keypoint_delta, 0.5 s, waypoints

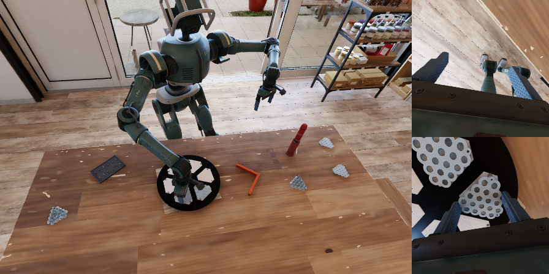R -65 929 468, 0 100 1, -21 1 -98, 74. L 368 831 991, 0 100 0, -78 0 -62, 110. Base. Camera 983, 3 75 66, 100 -4 0

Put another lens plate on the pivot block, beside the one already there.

R499511500499501496501501505
